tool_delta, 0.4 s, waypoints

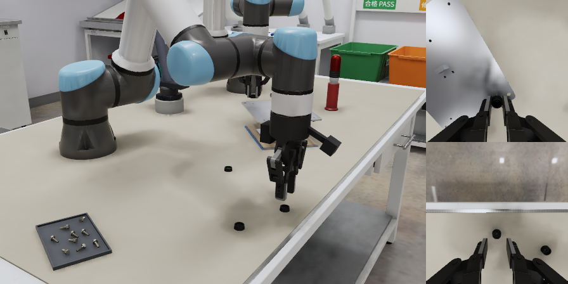R 143 377 788, -1 100 0, -56 -1 -83, 32. L 123 312 1320, 0 100 1, -94 -1 35, 18. Camera 433, 0 34 94, 100 0 0

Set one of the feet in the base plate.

R501499525500500500500 L500499515500500500491
